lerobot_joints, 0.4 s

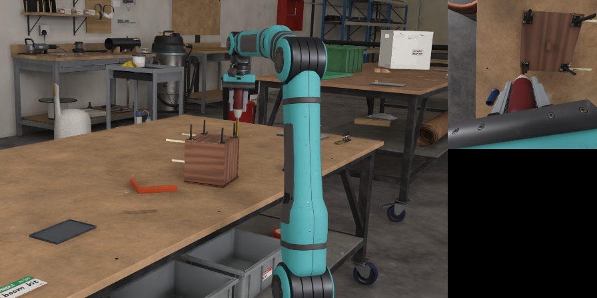R joints 43 6 87 0 87 20, 539 -453 259, 0 -1 -100, 90 44 0, 35. Base. Camera -501 1337 555, 51 -83 -21, -85 -53 3
{"j1.pos": 43.3, "j2.pos": 5.9, "j3.pos": 86.9, "j4.pos": 0.0, "j5.pos": 87.0, "j6.pos": 20.4, "grip.pos": 32, "forward.pos": 0.0, "left.pos": 0.0, "turn_left.pos": 0.0}

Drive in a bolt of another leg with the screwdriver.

{"j1.pos": 43.3, "j2.pos": 5.9, "j3.pos": 87.3, "j4.pos": 0.1, "j5.pos": 86.7, "j6.pos": 20.4, "grip.pos": 0, "forward.pos": 0.0, "left.pos": 0.2, "turn_left.pos": 0.0}
